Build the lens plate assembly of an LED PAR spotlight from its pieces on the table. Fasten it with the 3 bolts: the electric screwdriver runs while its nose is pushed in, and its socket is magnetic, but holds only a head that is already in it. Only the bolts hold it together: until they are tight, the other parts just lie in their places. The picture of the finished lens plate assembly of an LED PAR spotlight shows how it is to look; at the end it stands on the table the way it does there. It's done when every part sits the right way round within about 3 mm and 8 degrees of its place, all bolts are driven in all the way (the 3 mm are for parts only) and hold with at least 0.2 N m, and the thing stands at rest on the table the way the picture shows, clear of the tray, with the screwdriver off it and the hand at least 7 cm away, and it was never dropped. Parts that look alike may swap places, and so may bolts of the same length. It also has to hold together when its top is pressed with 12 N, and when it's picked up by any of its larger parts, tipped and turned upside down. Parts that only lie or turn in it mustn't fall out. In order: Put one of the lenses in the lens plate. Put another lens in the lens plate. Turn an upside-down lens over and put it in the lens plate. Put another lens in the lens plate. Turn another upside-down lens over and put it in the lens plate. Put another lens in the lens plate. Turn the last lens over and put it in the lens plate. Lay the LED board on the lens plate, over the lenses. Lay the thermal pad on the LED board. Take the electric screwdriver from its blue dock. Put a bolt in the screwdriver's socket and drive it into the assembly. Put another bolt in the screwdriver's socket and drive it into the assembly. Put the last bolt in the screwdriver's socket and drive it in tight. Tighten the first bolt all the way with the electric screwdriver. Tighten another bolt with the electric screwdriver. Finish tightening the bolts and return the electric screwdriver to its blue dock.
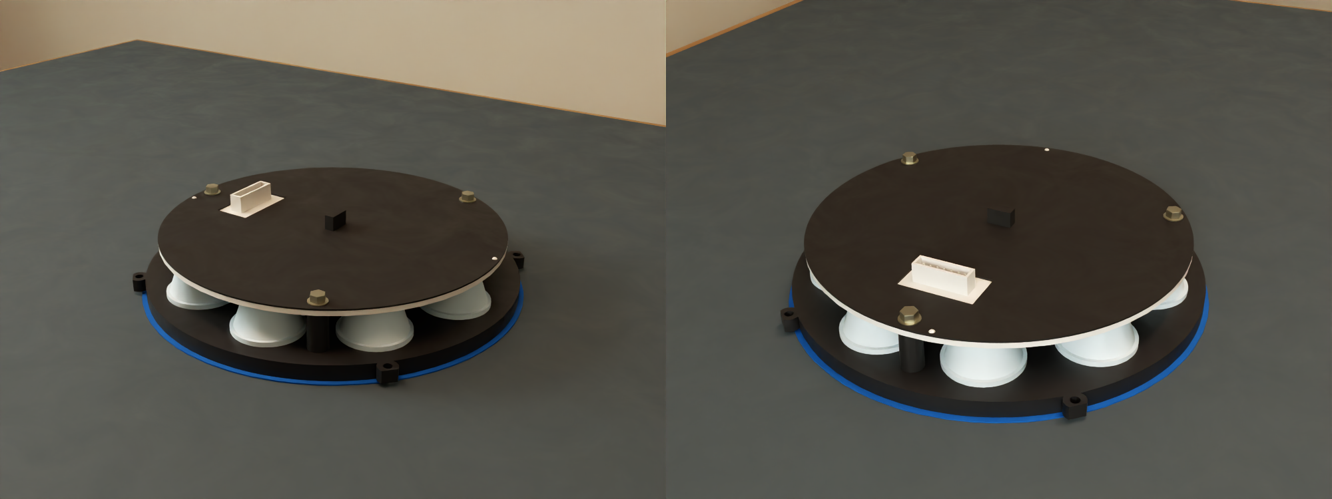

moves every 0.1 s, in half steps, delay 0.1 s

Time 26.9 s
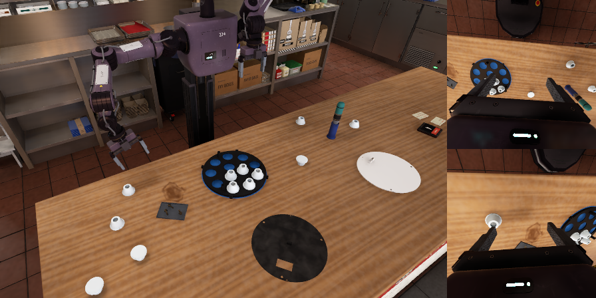C540 R408702472529596502576475560110e375616541 L535640555500600500586500551110e568549625

R487526479495474514500e532506461
R483516475495476517500 Le499500496
R483512478496480516500e528494468
R481504479495482514500
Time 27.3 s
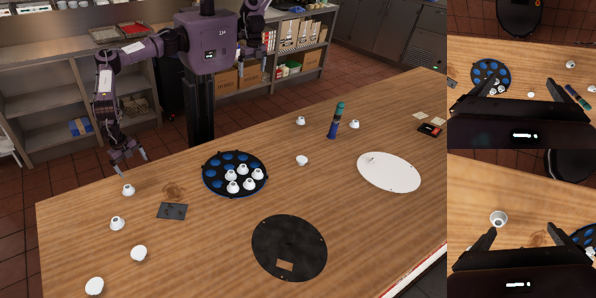C540 R406708467520598504568484572110e381618534 L535640555500600500586500551110e568549625

R478492474493482516500e525482474
R477494481496484516500
R480490481496486513500e522488480
R480490483496488510500
